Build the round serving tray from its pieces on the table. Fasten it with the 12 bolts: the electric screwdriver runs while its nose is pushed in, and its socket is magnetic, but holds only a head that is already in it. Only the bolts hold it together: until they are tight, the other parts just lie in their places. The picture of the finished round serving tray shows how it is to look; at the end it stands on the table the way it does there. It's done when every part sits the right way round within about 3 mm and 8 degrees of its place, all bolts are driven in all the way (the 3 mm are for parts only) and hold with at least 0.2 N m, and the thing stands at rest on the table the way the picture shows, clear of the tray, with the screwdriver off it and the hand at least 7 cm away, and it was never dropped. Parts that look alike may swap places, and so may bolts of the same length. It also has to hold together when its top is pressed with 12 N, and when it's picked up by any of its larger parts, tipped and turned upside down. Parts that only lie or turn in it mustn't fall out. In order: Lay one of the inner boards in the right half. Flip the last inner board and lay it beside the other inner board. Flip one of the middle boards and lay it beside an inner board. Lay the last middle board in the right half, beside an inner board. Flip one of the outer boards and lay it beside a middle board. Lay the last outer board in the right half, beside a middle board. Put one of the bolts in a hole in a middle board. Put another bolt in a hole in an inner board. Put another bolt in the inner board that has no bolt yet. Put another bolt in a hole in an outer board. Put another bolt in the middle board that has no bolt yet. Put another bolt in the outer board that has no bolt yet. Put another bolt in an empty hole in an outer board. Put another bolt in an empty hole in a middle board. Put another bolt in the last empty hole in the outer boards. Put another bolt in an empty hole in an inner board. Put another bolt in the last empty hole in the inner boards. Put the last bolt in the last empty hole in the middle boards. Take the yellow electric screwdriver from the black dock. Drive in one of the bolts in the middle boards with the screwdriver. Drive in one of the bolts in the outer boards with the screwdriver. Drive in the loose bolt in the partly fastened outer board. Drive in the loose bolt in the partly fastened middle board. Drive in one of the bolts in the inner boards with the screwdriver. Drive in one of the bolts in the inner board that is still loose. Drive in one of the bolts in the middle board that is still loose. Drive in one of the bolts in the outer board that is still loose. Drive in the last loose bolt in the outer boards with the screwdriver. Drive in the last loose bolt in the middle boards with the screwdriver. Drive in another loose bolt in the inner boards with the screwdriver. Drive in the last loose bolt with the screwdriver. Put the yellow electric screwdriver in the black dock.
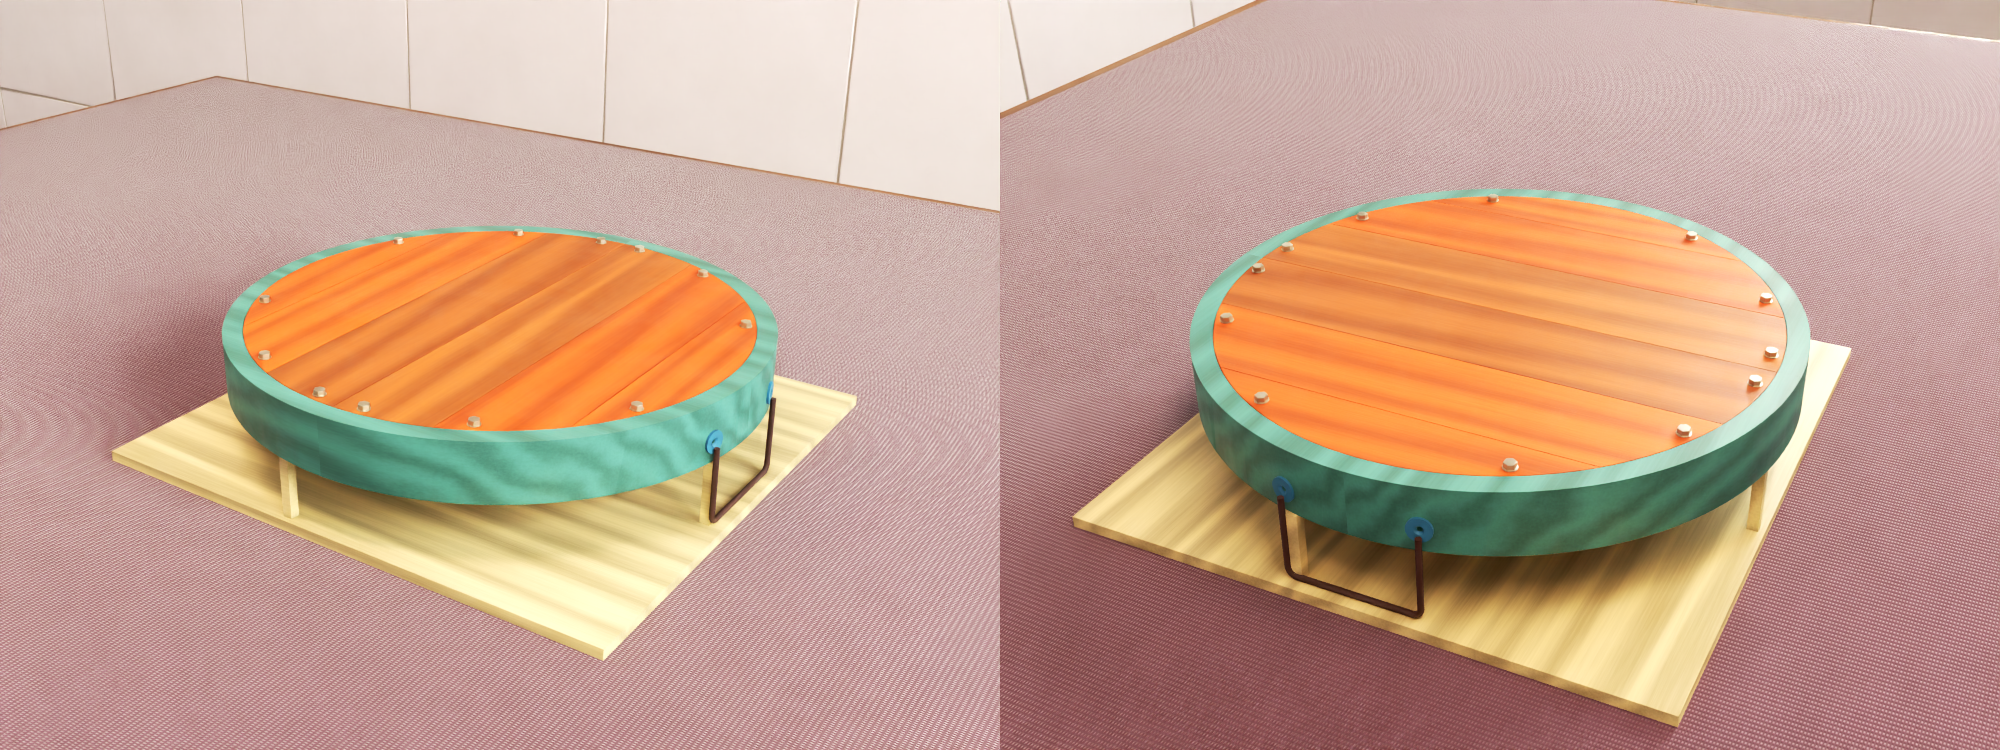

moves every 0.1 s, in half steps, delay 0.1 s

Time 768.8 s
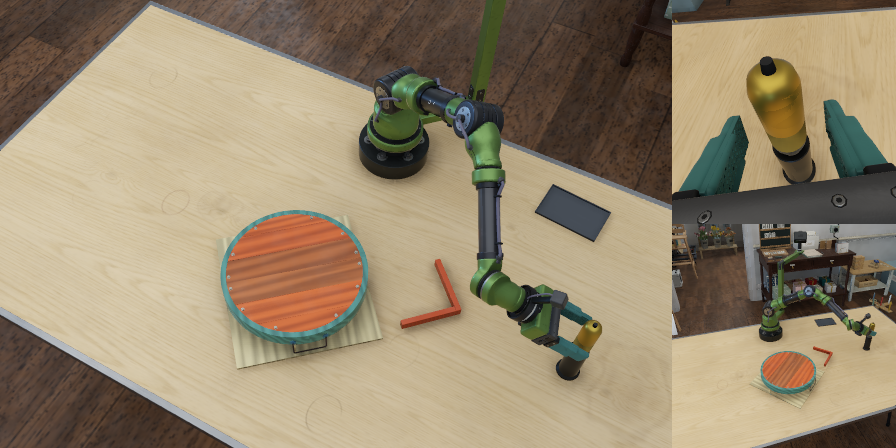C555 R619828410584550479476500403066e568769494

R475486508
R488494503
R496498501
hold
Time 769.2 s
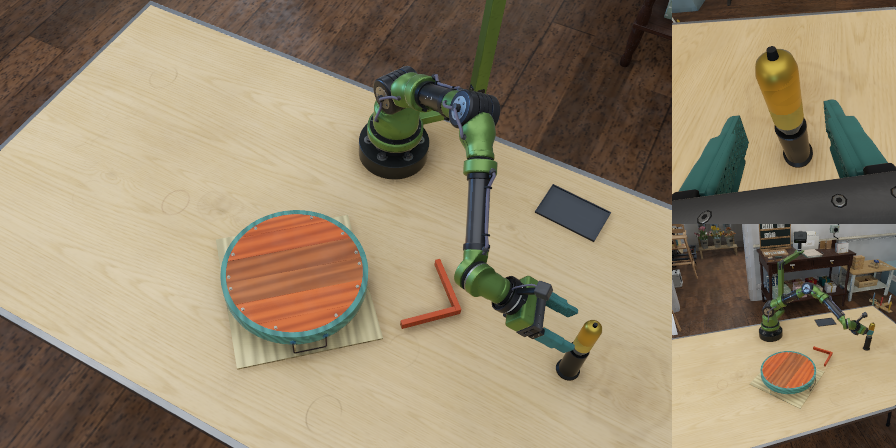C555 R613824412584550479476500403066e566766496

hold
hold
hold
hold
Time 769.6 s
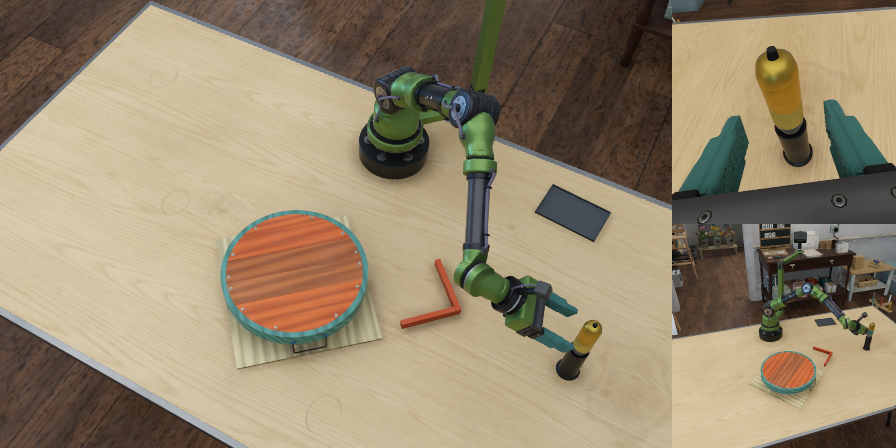C555 R613824412584550479476500403066e566766495

hold
hold
hold
hold
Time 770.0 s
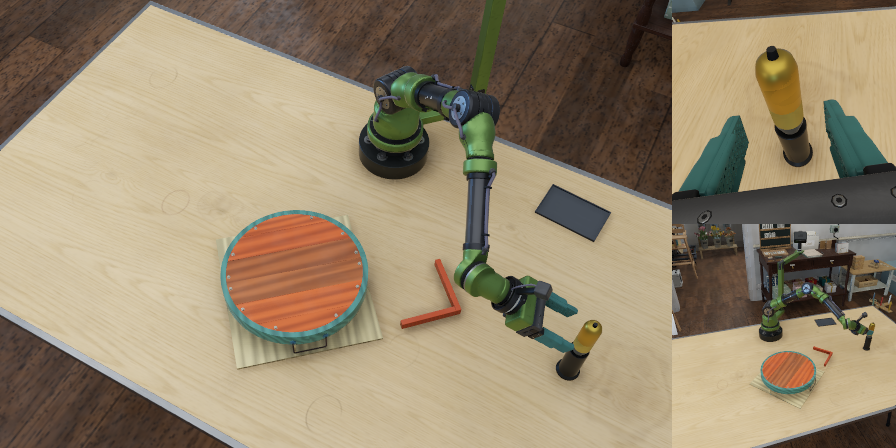C555 R613824412584550479476500403066e566766495

done
